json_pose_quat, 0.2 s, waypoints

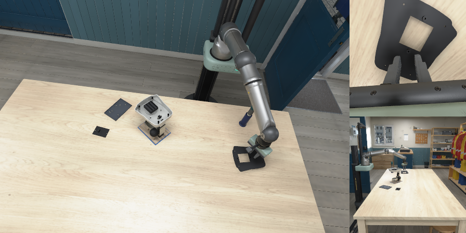R 726 166 825, -2 10 -99, -79 -61 -5, 25. Base. Camera 1211 -325 1788, -57 4 -82, -7 99 9
{"arm": {"position": [0.726, 0.166, 0.825], "rotation": [0.042, -0.896, 0.441, 0.031], "gripper": 0.025}, "base": [0.000, 0.000, 0.000]}

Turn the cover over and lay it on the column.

{"arm": {"position": [0.726, 0.166, 0.828], "rotation": [0.041, -0.892, 0.448, 0.031]}}
